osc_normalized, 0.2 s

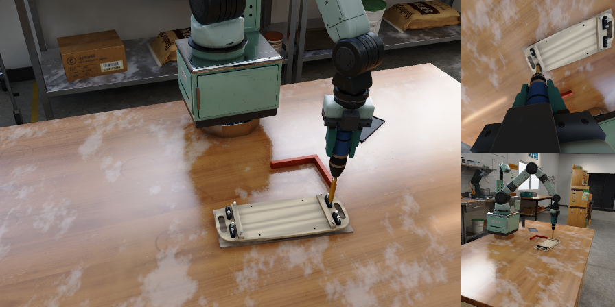R 459 114 944, -1 -1 -100, -33 -94 1, 37. Camera 1178 -361 1541, -77 24 -59, 30 95 0

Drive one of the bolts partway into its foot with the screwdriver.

[0.000, 0.000, -0.013, 0.000, 0.000, 0.000, 0.43]
